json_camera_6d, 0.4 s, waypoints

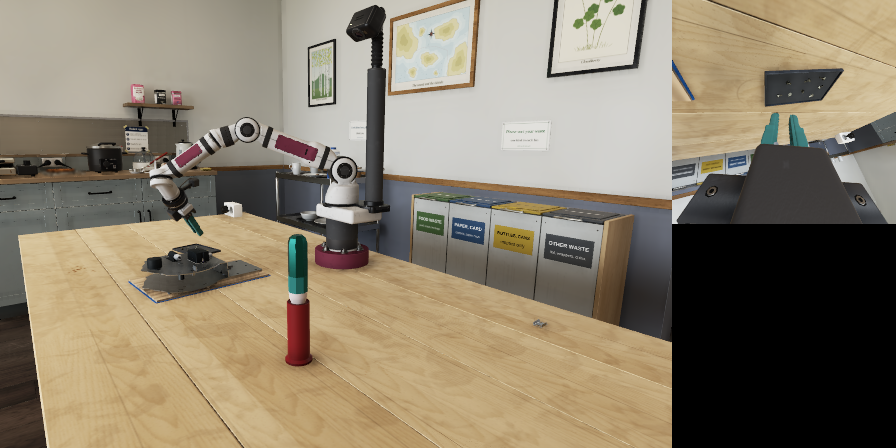R -456 22 1401, 17 62 77, -79 -38 48, 14. Camera 377, 1 -98 -19
{"arm": {"position": [-0.456, 0.022, 1.401], "rotation": [-0.592, 0.687, -0.421, -0.788, -0.383, 0.482], "gripper": 0.014}}

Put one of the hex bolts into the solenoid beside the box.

{"arm": {"position": [-0.483, 0.054, 1.470], "rotation": [-0.208, 0.875, -0.436, -0.957, -0.090, 0.275], "gripper": 0.014}}
